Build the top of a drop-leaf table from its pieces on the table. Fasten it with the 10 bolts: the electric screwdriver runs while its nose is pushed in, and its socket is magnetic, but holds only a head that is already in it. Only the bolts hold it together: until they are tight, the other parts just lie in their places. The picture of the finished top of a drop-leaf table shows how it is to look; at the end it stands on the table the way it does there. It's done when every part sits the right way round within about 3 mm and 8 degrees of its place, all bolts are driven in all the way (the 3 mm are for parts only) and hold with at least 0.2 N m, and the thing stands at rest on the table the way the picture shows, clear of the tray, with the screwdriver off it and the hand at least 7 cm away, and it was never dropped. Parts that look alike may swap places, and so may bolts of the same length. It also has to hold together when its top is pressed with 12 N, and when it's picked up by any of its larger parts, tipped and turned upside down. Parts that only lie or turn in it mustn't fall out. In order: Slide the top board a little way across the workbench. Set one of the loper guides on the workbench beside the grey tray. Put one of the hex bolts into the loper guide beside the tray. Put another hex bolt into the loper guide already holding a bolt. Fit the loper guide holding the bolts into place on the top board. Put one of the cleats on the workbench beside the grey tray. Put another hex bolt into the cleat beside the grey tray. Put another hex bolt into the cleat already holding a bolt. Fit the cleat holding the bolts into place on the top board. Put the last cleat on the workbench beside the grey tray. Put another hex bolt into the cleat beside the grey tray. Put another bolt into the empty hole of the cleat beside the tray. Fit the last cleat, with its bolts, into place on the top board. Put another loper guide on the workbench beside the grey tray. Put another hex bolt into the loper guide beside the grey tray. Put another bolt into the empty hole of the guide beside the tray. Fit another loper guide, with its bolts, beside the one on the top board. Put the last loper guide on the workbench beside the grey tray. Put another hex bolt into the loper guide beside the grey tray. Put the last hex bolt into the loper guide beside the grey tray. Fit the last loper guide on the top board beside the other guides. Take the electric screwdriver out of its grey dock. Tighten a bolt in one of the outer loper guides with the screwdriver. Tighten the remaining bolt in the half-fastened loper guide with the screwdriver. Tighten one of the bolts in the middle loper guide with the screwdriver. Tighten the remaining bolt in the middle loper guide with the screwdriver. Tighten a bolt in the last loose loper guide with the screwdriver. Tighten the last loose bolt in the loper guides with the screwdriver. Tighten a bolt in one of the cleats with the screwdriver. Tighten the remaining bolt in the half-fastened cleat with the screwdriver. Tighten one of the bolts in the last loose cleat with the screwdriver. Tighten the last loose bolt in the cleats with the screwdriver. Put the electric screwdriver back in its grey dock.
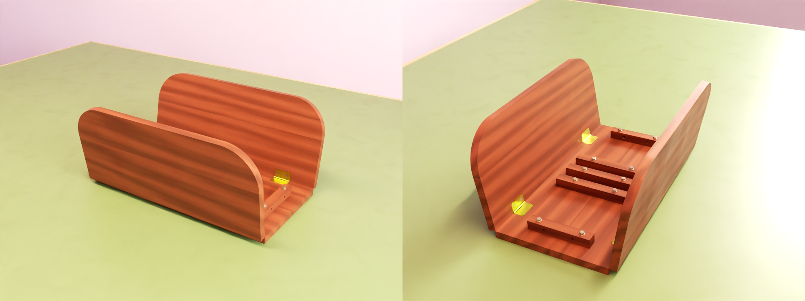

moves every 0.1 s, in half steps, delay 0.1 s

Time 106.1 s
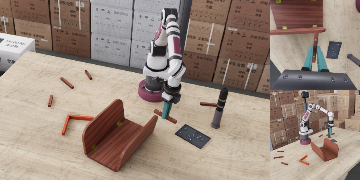C536 R548753549494600506563499578012

R386472502502490504500
R386482504502490504500
R393498503499490503500
R402514503499492503500
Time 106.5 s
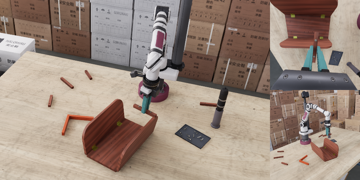C536 R525748550494600505557499582012

R417540502500492504500
R432562500
R452586499499496503500
R470602500
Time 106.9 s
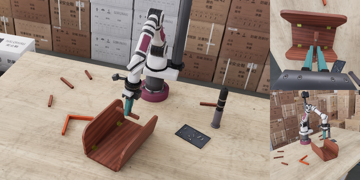C536 R508755550492600505553500585012

R485610501
R492612502
R496600500
R500584500
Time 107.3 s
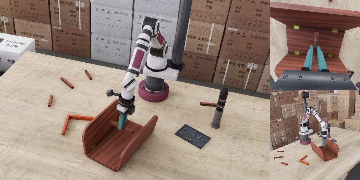C536 R503777550492600505552500585012

R502560499
R500542500
R500524500
R500514500
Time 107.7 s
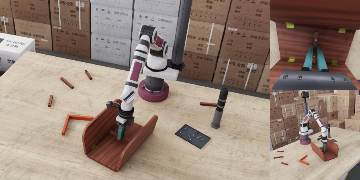C536 R503790550492600505552500585012

R500506500
hold
hold
hold
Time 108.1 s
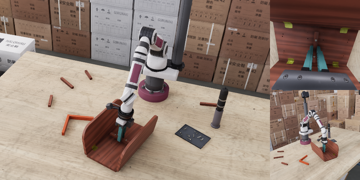C536 R503792550492600505552501585012

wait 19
R500502500
R499504498502498499500
R501506497
R500506500
R500506500
